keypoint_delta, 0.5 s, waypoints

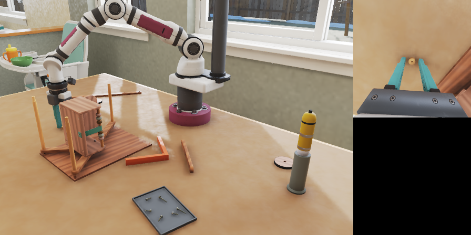R -427 488 1049, 0 100 0, 92 1 -40, 36. Camera 1261, 0 40 92, 100 0 0

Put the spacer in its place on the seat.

R500500500533501485467500514
